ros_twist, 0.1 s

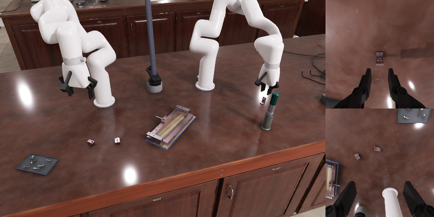R 390 -424 271, 0 0 -100, -50 -87 0, 89. L 351 571 102, -3 9 -100, -95 -31 0, 34. Camera 1365 -340 839, -78 23 -58, 28 96 0

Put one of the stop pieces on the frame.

right_twist: {linear: {x: 0.000, y: 0.000, z: 0.000}, angular: {x: 0.00, y: 0.00, z: 0.00}}
right_gripper: {position: 0.089}
left_twist: {linear: {x: 0.010, y: -0.039, z: 0.001}, angular: {x: 1.13, y: 0.35, z: 0.03}}
left_gripper: {position: 0.034}
